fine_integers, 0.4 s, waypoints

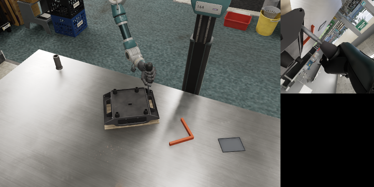R 483 -166 170, 95 30 -11, -31 94 -16, 0, tips 36 63 103, 20 34 72, 5 33 72, -8 29 68, -22 28 66. Base. Camera 1330 145 1010, -65 -27 -71, -39 92 1
48273,-16580,17033,-3840,16357,1083,0,3629,6261,10271,1962,3387,7222,518,3315,7211,-849,2859,6779,-2163,2796,6636,0,0,0

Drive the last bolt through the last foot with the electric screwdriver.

47961,-15843,17033,-4831,16120,1972,0,3427,6509,10154,2062,4390,5621,459,4215,5611,-1043,4107,5503,-2284,3998,4697,6,-30,-1
